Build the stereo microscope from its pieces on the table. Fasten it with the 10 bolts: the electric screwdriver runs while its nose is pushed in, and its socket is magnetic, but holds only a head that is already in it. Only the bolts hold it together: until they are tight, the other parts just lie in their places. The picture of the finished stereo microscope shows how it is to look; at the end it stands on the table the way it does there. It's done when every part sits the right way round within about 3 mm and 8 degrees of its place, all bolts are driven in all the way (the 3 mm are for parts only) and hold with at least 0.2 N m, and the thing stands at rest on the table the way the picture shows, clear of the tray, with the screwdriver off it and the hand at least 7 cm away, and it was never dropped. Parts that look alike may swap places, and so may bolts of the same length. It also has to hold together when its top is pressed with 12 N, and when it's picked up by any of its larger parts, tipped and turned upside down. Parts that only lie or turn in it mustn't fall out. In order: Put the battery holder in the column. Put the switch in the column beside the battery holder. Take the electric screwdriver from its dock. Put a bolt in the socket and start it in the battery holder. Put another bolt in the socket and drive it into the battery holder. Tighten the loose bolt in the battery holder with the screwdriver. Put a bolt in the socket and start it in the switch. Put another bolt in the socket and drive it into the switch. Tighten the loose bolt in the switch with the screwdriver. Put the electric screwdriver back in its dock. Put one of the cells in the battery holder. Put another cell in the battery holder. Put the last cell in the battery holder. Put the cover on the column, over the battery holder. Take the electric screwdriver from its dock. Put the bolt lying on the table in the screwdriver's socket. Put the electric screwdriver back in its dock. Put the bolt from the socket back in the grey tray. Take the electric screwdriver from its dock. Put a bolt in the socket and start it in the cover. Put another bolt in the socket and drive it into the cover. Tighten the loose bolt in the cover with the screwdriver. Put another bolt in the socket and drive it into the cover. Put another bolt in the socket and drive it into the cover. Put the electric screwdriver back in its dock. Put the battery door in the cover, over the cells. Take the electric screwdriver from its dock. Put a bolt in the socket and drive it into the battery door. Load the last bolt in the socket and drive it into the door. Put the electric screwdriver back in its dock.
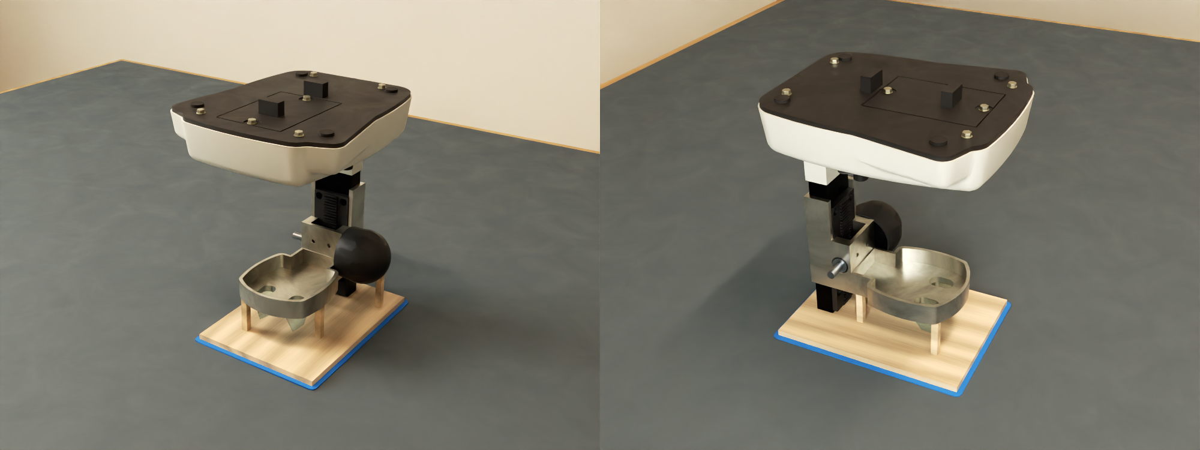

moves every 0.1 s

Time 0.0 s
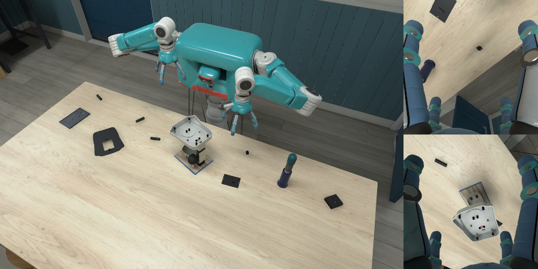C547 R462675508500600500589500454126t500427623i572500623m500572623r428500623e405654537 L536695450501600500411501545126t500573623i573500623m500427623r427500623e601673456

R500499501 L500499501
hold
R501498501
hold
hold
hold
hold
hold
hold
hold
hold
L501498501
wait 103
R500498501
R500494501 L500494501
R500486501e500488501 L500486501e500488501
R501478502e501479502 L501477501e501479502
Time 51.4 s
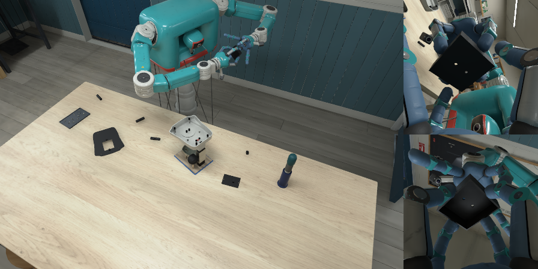C547 R538682561573499568441449562045t500468623i531500623m500527623r466500623e432681498 L541680566426501432533413463076t500545623i592500612m500455623r406500610e602682671

R498499497500501500500i483498494r518498495 L498500497
R499499499i483498495r518498495 L499499499500501500500
Ri483498495r518498495
Ri483498494r518498495
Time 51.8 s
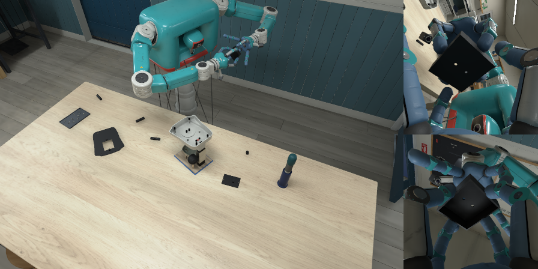C547 R538682560574499567442448563045t500468623i531500623m500527623r466500623e431682498 L540680565425501434533414462076t500545623i592500612m500455623r406500610e602682669

Ri483498494r518498495 B500500500
R499499500i483498494r518498495 L499499500 B501500497
R498499498i483498494r518498495 L498499497500501500500 B501500497
R497498499500501500500i483498494r518498495 L497498499 B504500487
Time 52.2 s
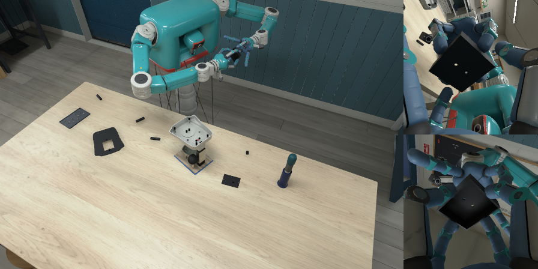C547 R538683558575499567443448563045t500468623i531500623m500527623r466500623e430682498 L540681562425501434533414461076t500545623i592500612m500455623r406500610e604683666

R492498497500503500500i483498495r518498495 L493498496500502500500 B508500471
R487500488500505500500i483498495r518498495 L489499488500505500500 B511499456
R484499485500506500500i483498495r518498495 L485499484500506500500 B514498447
R484498489500505500500i483498494r518498495 L485498488500505500500 B518496441
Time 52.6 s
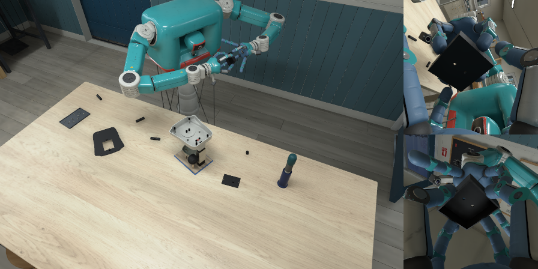C547 R531683547583499556451448571045t500468623i531500623m500527623r466500623e414681499 L534680551416501445527414458076t500545623i592500612m500455623r406500610e609683642

R487498493500504500500i483498494r518498495 L488498492500504500500 B521494438
R490499494500503500500i483498494r518498495 L491499493500503500500 B524492435
R492499496i483498494r518498495 L492499495 B526490436
R494499498i483498495r518498495 L494499498 B528487441
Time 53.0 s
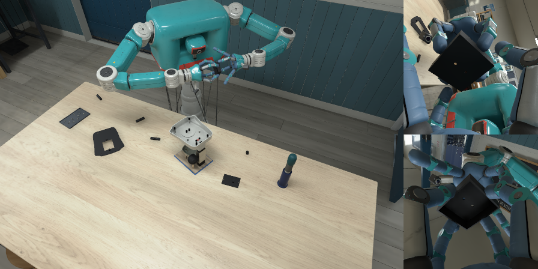C547 R511683524596499528476448582045t500468623i531500623m500527623r466500623e388681511 L515680527404501473513414451076t500545623i592500612m500455623r406500610e614684597

R498498499500499500500i483498495r518498495 L498499500500499500500 B529485444
R498499500i483498495r518498495 L498498500 B530483442
R496499500i483498494r518498495 L496498499 B530481441
R494499499i483498494r518498495 L494499499 B530479440
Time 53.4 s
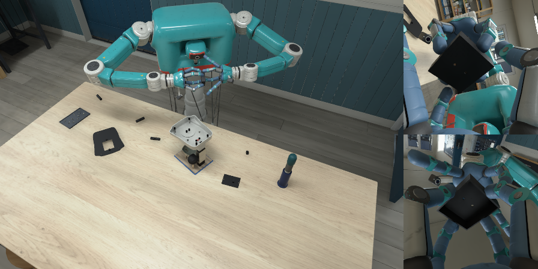C547 R496683509600499509492449585045t500468623i531500623m500527623r466500623e370681524 L501680511400501492503414450076t500545623i592500612m500455623r406500610e611684553

R494498500i483498494r518498495 L494499500 B530476442
R496498500i483498495r518498495 L496498500 B530474445
R498499500500499500500i483498495r518498495 L497498500500499500500 B528472448
R499498501i483498495r518498495 B525470452
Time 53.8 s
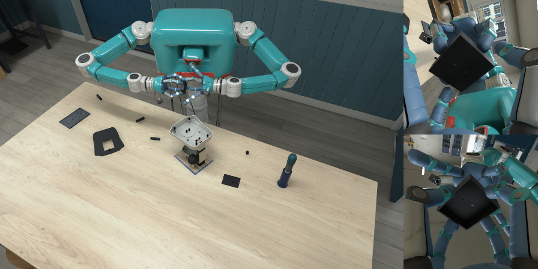C547 R472683494599499483514448584045t500468623i531500623m500527623r466500623e357681540 L477680495402501518490414450076t500545623i592500612m500455623r406500610e597684511

R500498501500498500500i483498494r518498495 L500498502500498500500 B523467459
R502498500i483498494r518498495 L502499501500497500500 B521465466
R503499498500497500500i483498494r518498495 L504499500500497500500 B517464471
R504499499500497500500i483498494r518498495 L505498500500498500500 B514462478
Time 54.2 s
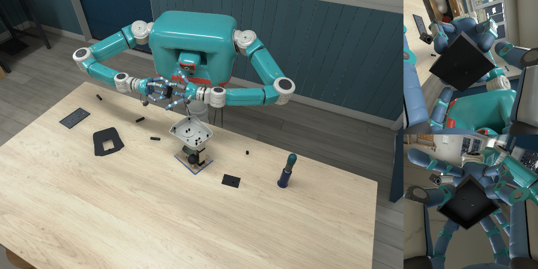C547 R456683487595499469526448582045t500468623i531500623m500527623r466500623e351681551 L462680487405500532484414452076t500545623i592500612m500455623r406500610e584684483

R506498500499497500500i483498494r518498495 L506498500500497500500 B511460488
R508498498500496500500i483498494r518498495 L507499499500496500500 B507459497
R510498497500496500500i483498494r518498495 L510498500500496500500 B503458505
R511498499500496500500i483498494r518498495 L511497500499496500500
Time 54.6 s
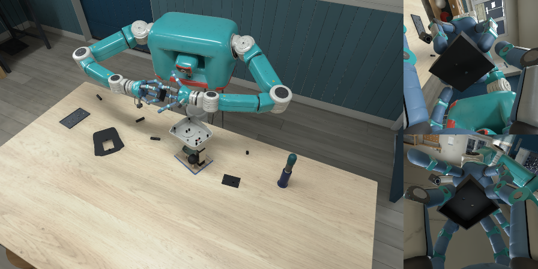C547 R452683482594499467528448581045t500468623i531500623m500527623r466500623e351681552 L457680483406501534482414452076t500545623i592500612m500455623r406500610e579683471

R510498499500496500500i483498494r518498495 L511498500499496500500
R508498500i483498494r518498495
R497499501500501500500i483498494r518498495 L498499502500501500500
R491499504500503500500i483497494r518497495 L492499503500503500500
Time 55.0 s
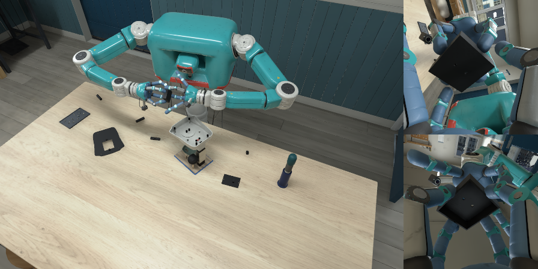C547 R457682481596499474522448583045t500468623i531500623m500527623r466500623e353681545 L462680482404501528485414452076t500545623i592500612m500455623r406500610e585682476

R494499503i483497494r518497495 L494499502
R499498502499501500500i483497494r518497495 L498498501
Ri483497494r518497495 L499498501
Ri483497494r518497495
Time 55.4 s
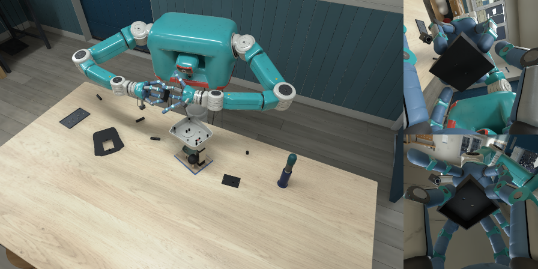C547 R455683482596499471524449582045t500468623i531500623m500527623r466500623e351681547 L460680482405501530484414452076t500545623i592500612m500455623r406500610e583683475

Ri483497494r518497495 L501498502
Ri483497494r518497495 L501499501 B500500500
Ri483497494r518497495
Ri483497494r518497495
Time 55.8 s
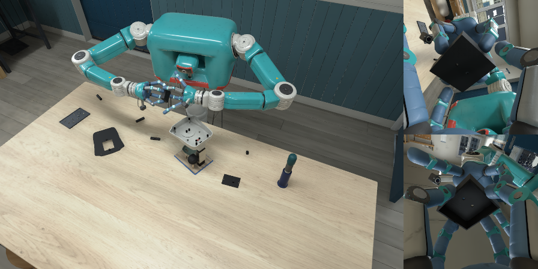C547 R455683480596499472524449582045t500468623i531500623m500527623r466500623e351682545 L461681481404501529485414452076t500545623i592500612m500455623r406500610e583683475

R498498504500501500500i483497494m500485495r518497495 L497497503500501500500
Ri483497494r518497495
R500499500500500500500i483497494r518497495 L500499500500500500500
Rt500513496i483497494r518497495 L501500498500499500500
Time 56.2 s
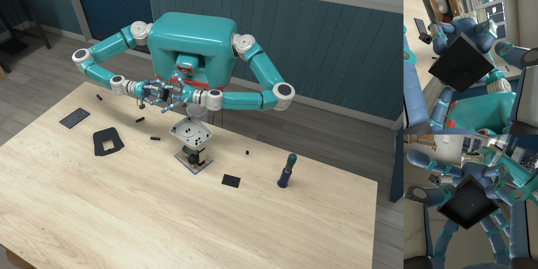C547 R455682482595499470525449582045t500468623i531500623m500527623r466500623e351682548 L460680483405501531484414452076t500545623i592500612m500455623r406500610e582683474

R501498500i483497494r518497495 L501499500
Ri483497494r518497495
Ri483497494r518497495
Ri483497494r518497495 L501499500
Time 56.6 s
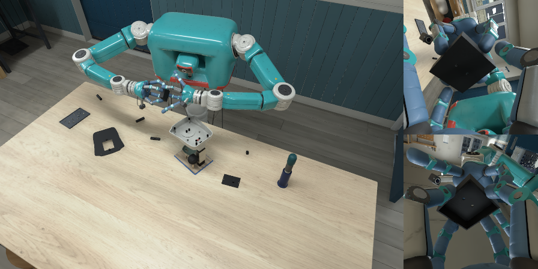C547 R455682482596499471525449582045t500469623i531500623m500527623r466500623e351681548 L460680483405501530484414452076t500545623i592500612m500455623r406500610e583683475

R501499500i483497494r518497495
Ri483497494r518497495
Ri483497494r518497495
Ri483497494r518497495
